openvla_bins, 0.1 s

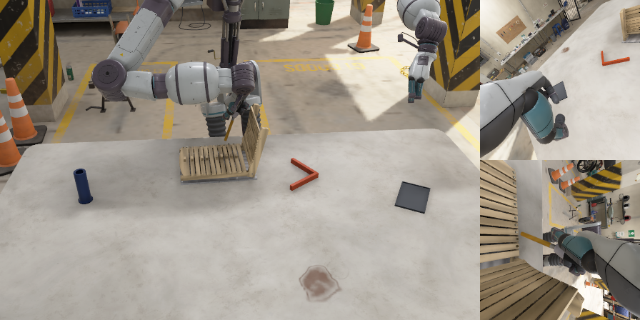R 33 -176 1806, 52 49 70, -69 -24 68, 0, tips 86 116 97, 31 56 100, 7 49 86. L 621 -219 1687, 0 84 54, 32 -51 80, 16, tips 24 -33 133, 26 -84 135, 9 -55 93. Base. Camera 966, 0 -84 -54

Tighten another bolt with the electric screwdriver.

125 125 123 134 134 119 0 128 128 128 128 128 128 128 128 128 128 128 128 128 128 128 34 128 128 128 128 128 128 128 128 128 128 128 128
